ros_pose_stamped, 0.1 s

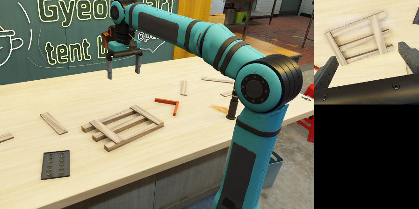R 592 49 310, 0 0 -100, 0 100 0, 110. Base. Camera -274 584 725, 68 -56 -47, -60 -80 7
pose: {position: {x: 0.5918, y: 0.0490, z: 0.3098}, orientation: {x: 0.000, y: 1.000, z: 0.001, w: 0.002}}
gripper: {position: 0.1100}
base: {forward: 0.0000, left: 0.0000, turn_left: 0.000}

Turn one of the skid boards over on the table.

pose: {position: {x: 0.6054, y: 0.0570, z: 0.3208}, orientation: {x: 0.000, y: 1.000, z: 0.001, w: 0.001}}
gripper: {position: 0.0700}
